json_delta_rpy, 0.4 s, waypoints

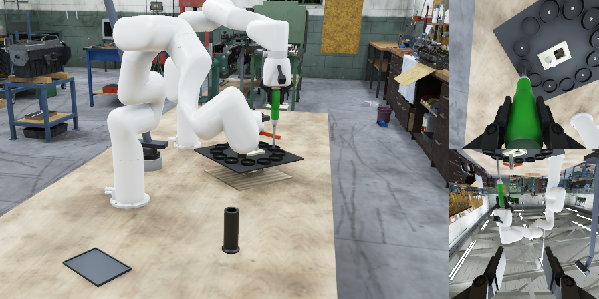R 428 -347 321, -17 99 0, -99 -17 0, 52. L 480 94 292, 2 0 -100, -95 -30 -2, 34. Camera 630 -1581 596, -19 94 -29, 98 21 2

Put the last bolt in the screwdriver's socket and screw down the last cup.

{"left": {"position": {"x": -0.6, "y": 0.6, "z": -4.1}, "rotation": {"roll": 0.1, "pitch": 0.3, "yaw": 0.0}, "grip": 0.00}}
